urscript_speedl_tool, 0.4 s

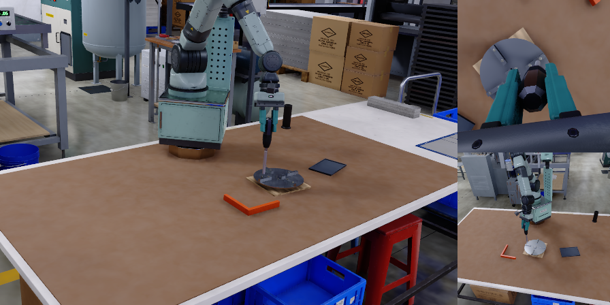R 171 521 1673, 4 96 -27, -99 0 -16, 29. Camera 739, 2 35 94, 100 -7 0

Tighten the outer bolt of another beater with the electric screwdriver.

speedl(in_tool([-0.008, 0.017, -0.001, 0.00, 0.00, 0.00]), a=5)
rq_move(255)
